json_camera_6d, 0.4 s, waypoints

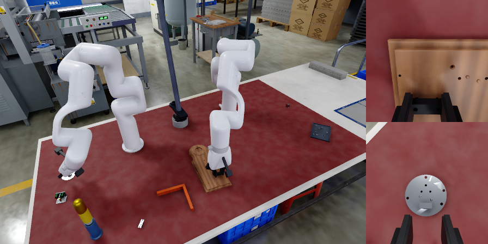R -542 233 1048, -49 41 77, 57 -52 64, 30. L 168 231 1028, 6 80 59, -95 23 -22, 28. Camera 858, -6 -80 -60
{"right": {"position": [-0.542, 0.233, 1.048], "rotation": [-0.661, -0.750, -0.025, 0.566, -0.521, 0.639], "gripper": 0.030}, "left": {"position": [0.168, 0.231, 1.028], "rotation": [0.309, 0.548, -0.777, -0.949, 0.231, -0.215], "gripper": 0.028}}

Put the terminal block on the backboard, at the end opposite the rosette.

{"right": {"position": [-0.542, 0.233, 1.048], "rotation": [-0.661, -0.750, -0.025, 0.566, -0.521, 0.639], "gripper": 0.030}, "left": {"position": [0.168, 0.233, 1.029], "rotation": [0.309, 0.547, -0.778, -0.949, 0.230, -0.216], "gripper": 0.017}}
